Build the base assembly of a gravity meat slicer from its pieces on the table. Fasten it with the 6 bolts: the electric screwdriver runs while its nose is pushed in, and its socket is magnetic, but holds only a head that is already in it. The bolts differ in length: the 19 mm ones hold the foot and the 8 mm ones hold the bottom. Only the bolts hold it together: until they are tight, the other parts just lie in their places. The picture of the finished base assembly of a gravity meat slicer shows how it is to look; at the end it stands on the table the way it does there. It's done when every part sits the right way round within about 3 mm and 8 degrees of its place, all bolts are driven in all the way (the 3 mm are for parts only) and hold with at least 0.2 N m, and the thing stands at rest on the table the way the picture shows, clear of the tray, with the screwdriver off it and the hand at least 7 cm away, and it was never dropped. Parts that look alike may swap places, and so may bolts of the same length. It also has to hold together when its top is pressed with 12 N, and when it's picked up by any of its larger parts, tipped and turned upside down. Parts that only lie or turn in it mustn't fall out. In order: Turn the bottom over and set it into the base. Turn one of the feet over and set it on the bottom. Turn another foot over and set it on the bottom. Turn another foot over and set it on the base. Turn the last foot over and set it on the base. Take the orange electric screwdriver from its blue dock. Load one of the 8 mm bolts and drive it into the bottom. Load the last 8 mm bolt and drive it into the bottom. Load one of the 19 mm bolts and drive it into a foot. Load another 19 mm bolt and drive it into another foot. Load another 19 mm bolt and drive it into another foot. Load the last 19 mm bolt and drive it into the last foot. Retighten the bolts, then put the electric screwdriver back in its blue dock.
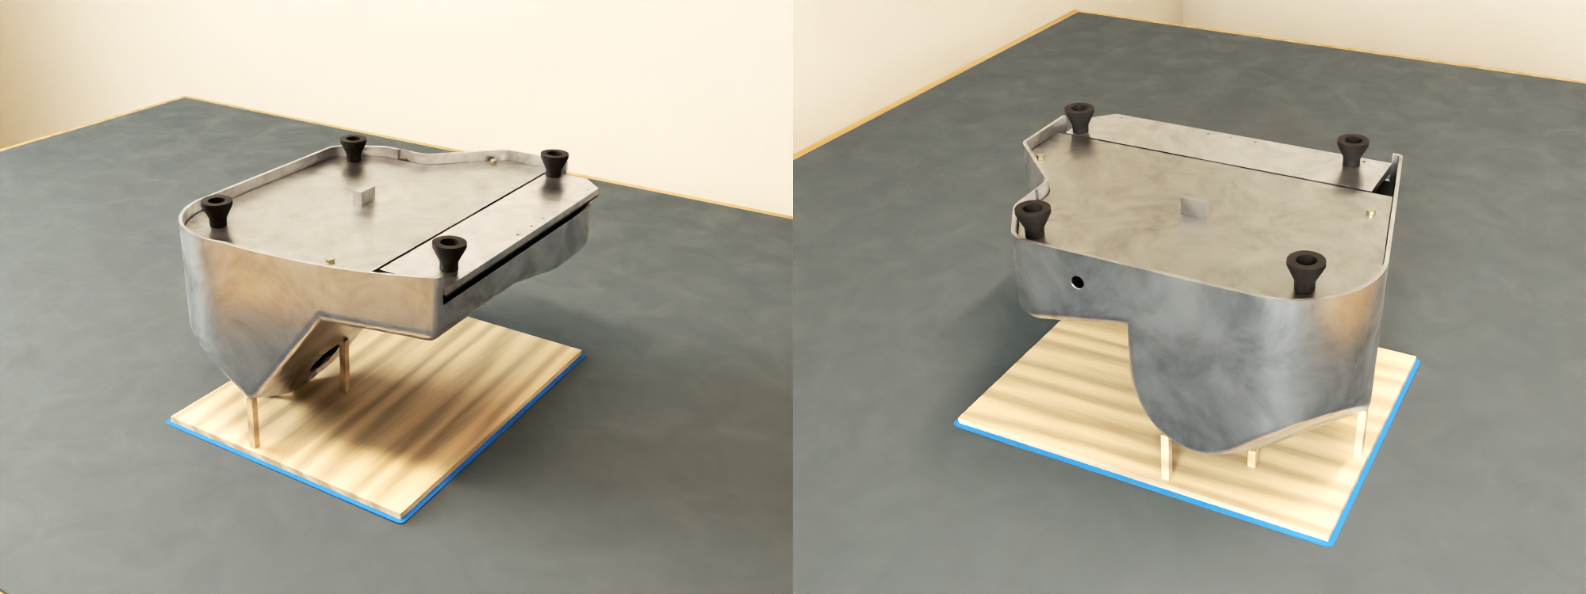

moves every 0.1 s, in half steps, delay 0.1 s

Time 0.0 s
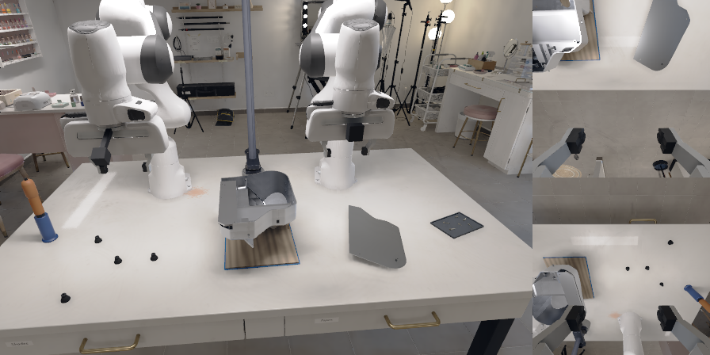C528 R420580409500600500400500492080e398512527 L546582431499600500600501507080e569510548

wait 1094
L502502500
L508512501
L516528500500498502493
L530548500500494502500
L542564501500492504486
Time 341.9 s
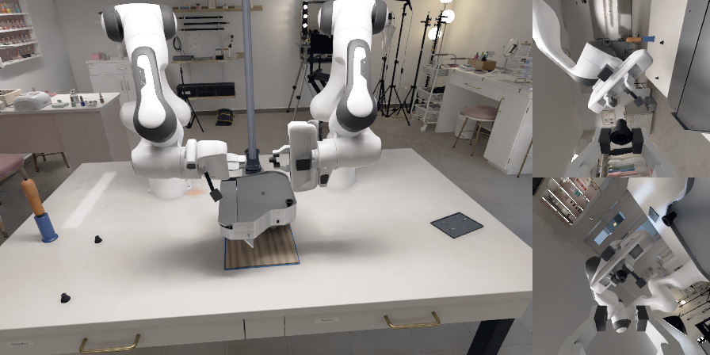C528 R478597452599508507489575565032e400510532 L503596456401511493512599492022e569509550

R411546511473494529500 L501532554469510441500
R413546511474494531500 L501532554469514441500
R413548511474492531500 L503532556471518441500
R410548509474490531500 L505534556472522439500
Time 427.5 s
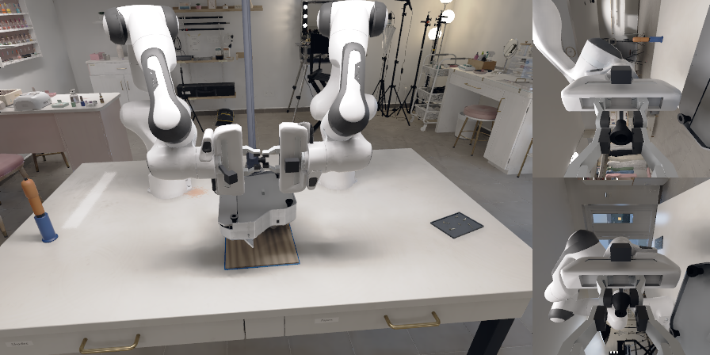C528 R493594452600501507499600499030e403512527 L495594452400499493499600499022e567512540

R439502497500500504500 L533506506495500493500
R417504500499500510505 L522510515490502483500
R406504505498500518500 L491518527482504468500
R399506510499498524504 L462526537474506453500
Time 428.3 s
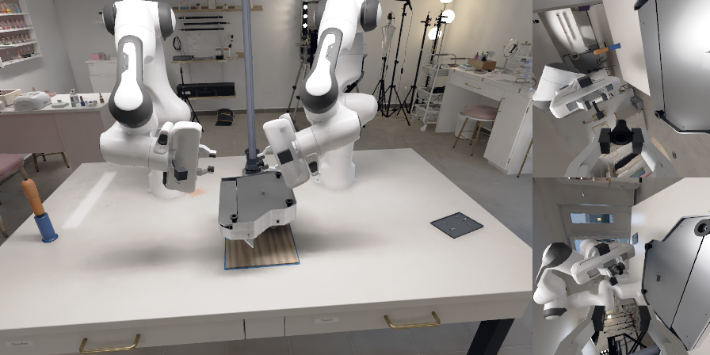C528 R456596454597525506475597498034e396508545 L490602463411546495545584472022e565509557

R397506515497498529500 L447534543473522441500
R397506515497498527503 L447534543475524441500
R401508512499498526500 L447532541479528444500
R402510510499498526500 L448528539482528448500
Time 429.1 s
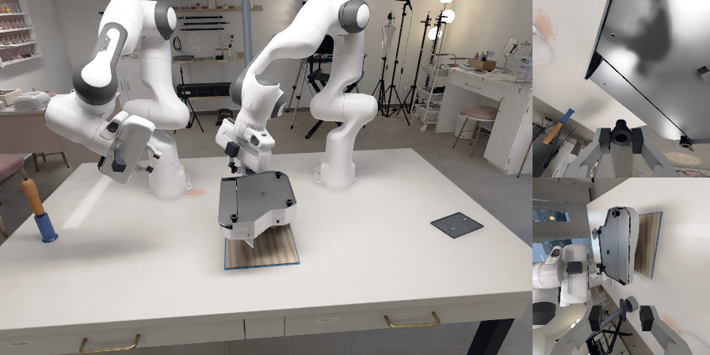C528 R414599459580559505441581496044e395509559 L469615480472596499568519429022e557511550

R399508514499498528500 L462530533499528458500
R399508512497498529500 L474534521498520470500
R401506512497498529504 L487536512500512484500
R399506514499500528500 L495534505e492512467
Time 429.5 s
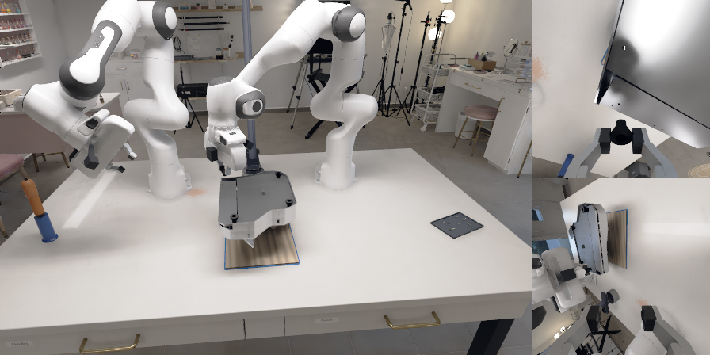C528 R393600462567574504426567494048e396509561 L462622486499600500557501418022e552515539

R397506515499500528500 L500524500
R395504513499500528500 L500512500
R393504513499500528504
R393506511499500528500
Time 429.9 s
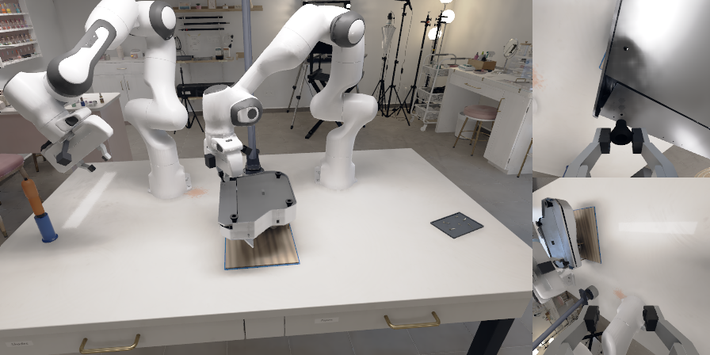C528 R371601465551586503414551494052e396509560 L461626487500600500556500417022e552516536

R393508511499498528500
R393508511500498530500
R391508511498500531504
R391508511497500529500
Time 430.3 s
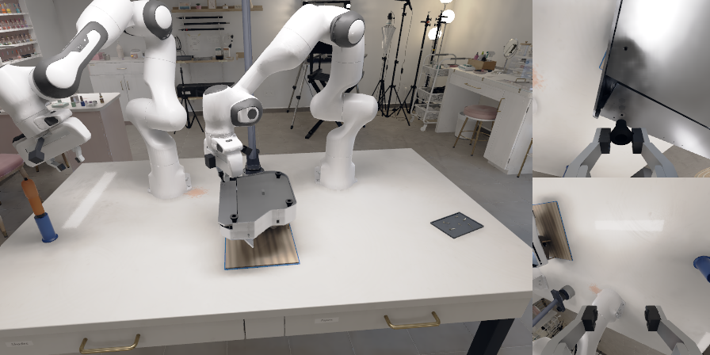C528 R348603467533594502406533493056e394509557 L461626487500600500556500417022e552516536

R394514509499500528500
R396518509500500530500
R400520508497500529503
R410516507497500525500
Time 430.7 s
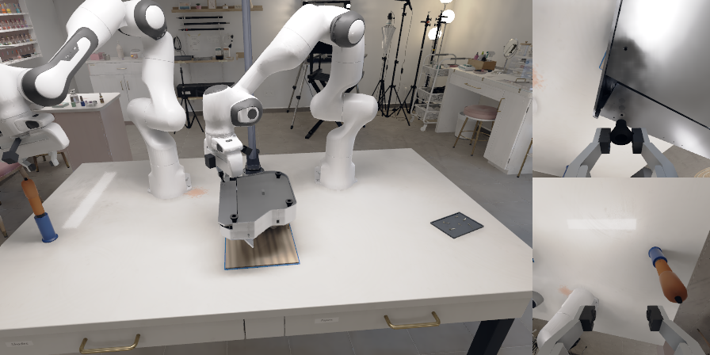C528 R328605469516599501402516493056e391508553 L461626487500600500556500417022e552516536

R428512507498500520500
R450506504500500516500
R470504502499500510500
hold
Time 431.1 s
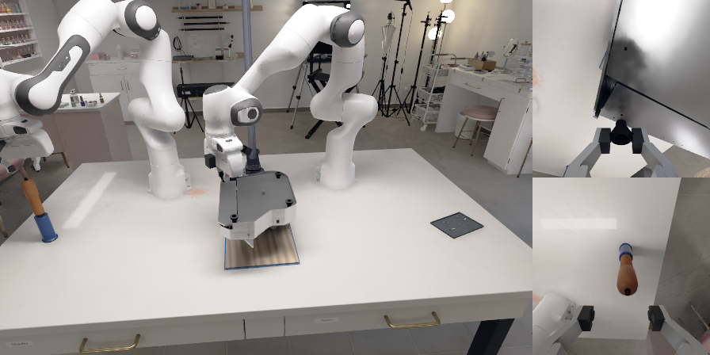C528 R312608471501600500400501492059e387508549 L461626487500600500556500417022e552516536

R496500500500500502504
hold
R500500500
hold
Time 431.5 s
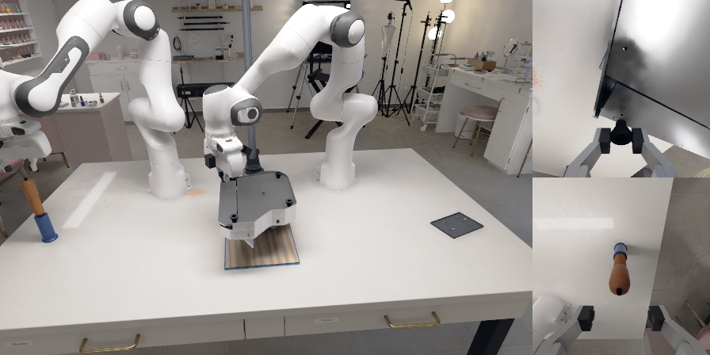C528 R311608471499600500400499493063e387508549 L461626487500600500556500417022e552516536

R502500500500500500497
hold
hold
hold
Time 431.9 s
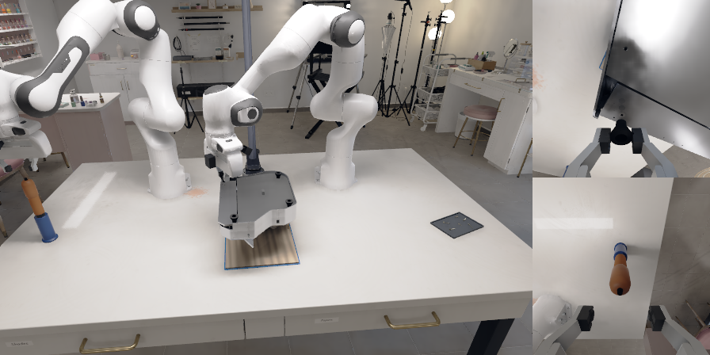C528 R311608471499600500400499493060e387508549 L461626487500600500556500417022e552516536

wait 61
R500506500 L500502500
R500518500 L502508500498500498500
R502532502500500500497 L502514500
R502544504500500500507 L502512500
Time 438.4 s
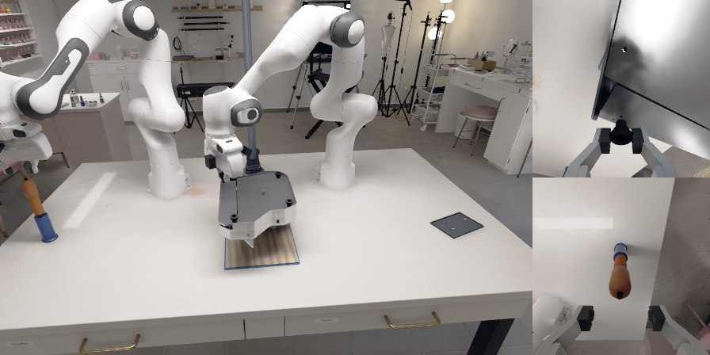C528 R311612471500600500400500493057e386509547 L462628486501600499556499417022e551516535

R502548504500500500494 L502508500
R502552502 L500506500
R500544500498500500494 L500506500
R500536500
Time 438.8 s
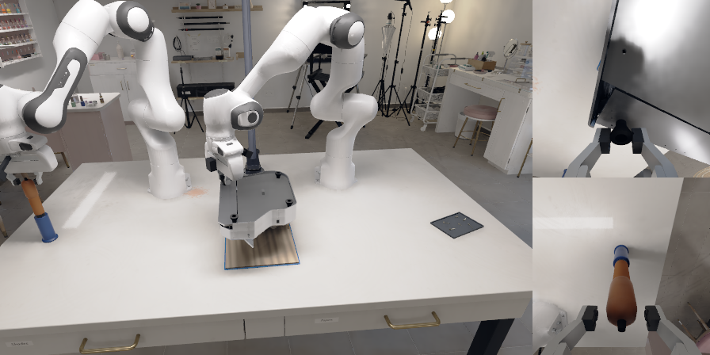C528 R311622471500600500400500492048e383509542 L462630486501600499556499417022e551516534

R500522500
R502510500
hold
R500500500
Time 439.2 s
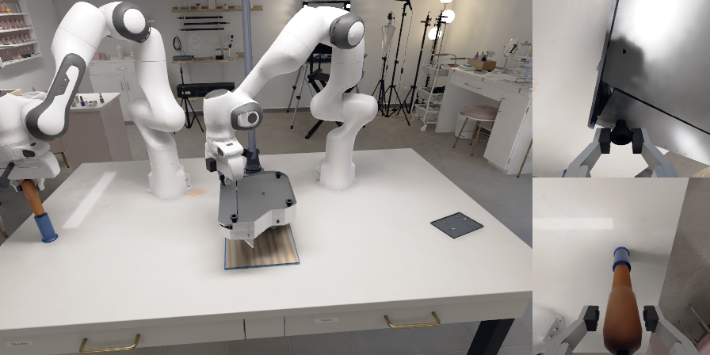C528 R311625471500600499400500493048e382509541 L462630486500600499556499417022e551516534

R500500500500500500460
R500500500500500500460 L500502500
R500500500500500500460
R500500500500500500460
R500500502500500500490
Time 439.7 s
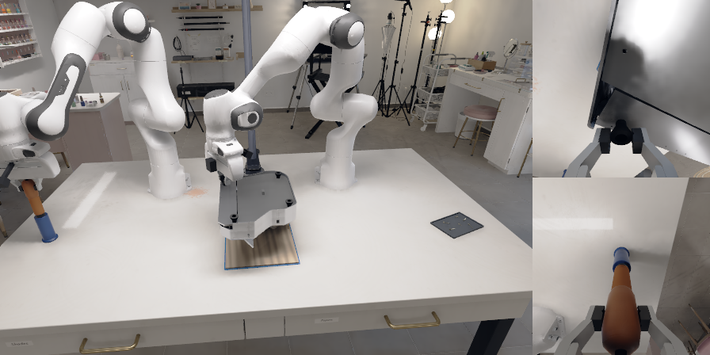C528 R311625471500600499400500493035e382509541 L462630486500600499556499417022e551516534

R500500502500500500490
R500500500502500500490 L500500500500500500514
R500500500 L500500500500500500512
hold
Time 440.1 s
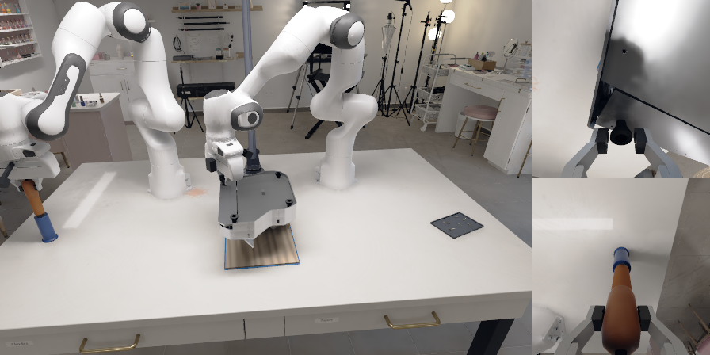C528 R311625471499600500400499493035e382510541 L462630486500600499556499417036e551516534

hold
hold
hold
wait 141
R500488500 L500488500
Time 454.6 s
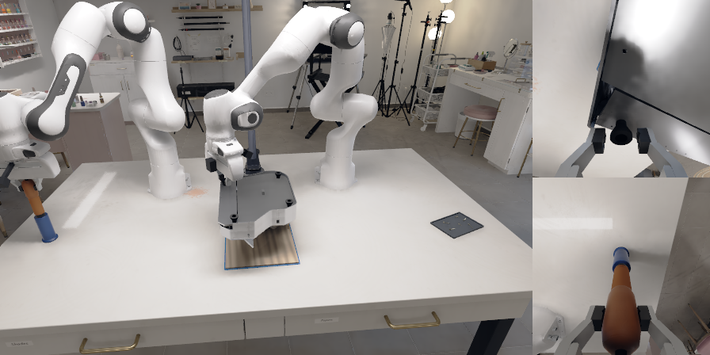C528 R311625471499600500400499493035e382509541 L462630486500600499556499417034e551516534

R498472500 L502472500
R498448500 L512458501500498500500
R496428498 L528454501500492500503
R496418498 L556458499500484500500
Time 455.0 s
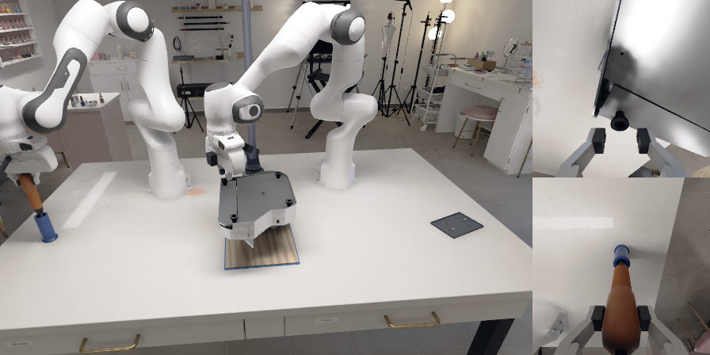C528 R311618471500600500400500493035e384509544 L464623487500600499557499418034e553515539

R496418500 L582470498500478500496
R498418502e527498527 L598478494500474500500
R500418500 L604480493502474498494
R513426494500494502500 L604484491502474498504
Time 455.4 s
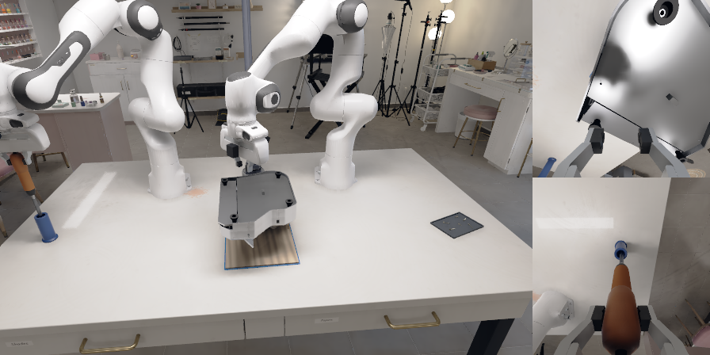C528 R311599472500600500400500493035e391508552 L484616486500600499571500430031e559509561

R529438492500488500500 L601488490500474498500
R559454491500480500500 L602492492500472498500
R585466490500472500500 L602496494500472500500
R597474486500468500500 L604500493500474500500
